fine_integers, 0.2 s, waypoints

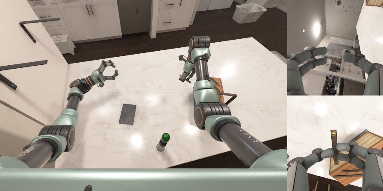R 624 -249 218, 1 -3 -100, 66 -75 3, 5, tips 0 -11 129, 12 11 130, -12 11 130. L 663 159 275, 49 -85 18, 2 -19 -98, 29, tips 0 24 129, 12 -23 130, -12 -23 130. Base. Head 0 56. Camera 126 1 785, 56 0 -83, 0 -100 0
62380,-24868,21768,29145,10943,12,476,0,-1113,12875,1152,1055,12974,-1151,1090,13004,66331,15913,27546,-5351,17385,-21275,2948,0,2367,12922,1152,-2268,13037,-1152,-2313,13046,0,0,0,10,9769

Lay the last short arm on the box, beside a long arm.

60996,-29231,20502,28192,13578,208,133,0,-949,12762,1151,942,12937,-1152,909,12910,66345,15868,27554,-5363,17381,-21274,2965,0,2332,12927,1152,-2208,13022,-1152,-2282,13036,-5,3,0,10,9786
